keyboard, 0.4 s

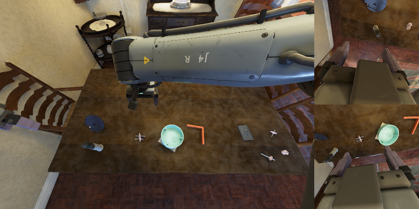R -58 416 235, 0 100 0, 100 0 0, 94. L -513 387 114, 0 100 0, 100 0 0, 94. Base. Head 0 62. Camera 841, 0 88 47, 100 0 0

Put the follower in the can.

B -3 -123 -0.1
